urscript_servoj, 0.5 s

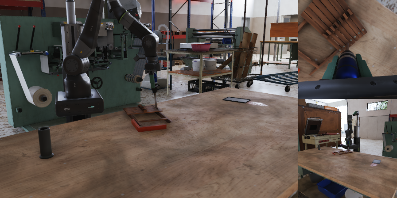R joints -64 32 97 6 47 6, 305 381 159, -3 10 -99, -81 58 8, 36. Torso joints 439. Base. Camera 1676 -71 420, -93 29 -23, 30 95 -1
servoj([-1.1087, 0.5599, 1.6854, 0.1016, 0.8157, 0.0993])
rq_move(171)
set_torso([0.439])
set_base([0.000, 0.000, 0.0000])

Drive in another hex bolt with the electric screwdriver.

servoj([-1.1357, 0.5795, 1.6611, 0.0576, 0.8529, 0.1562])
rq_move(194)
set_base([0.000, 0.000, -0.0001])
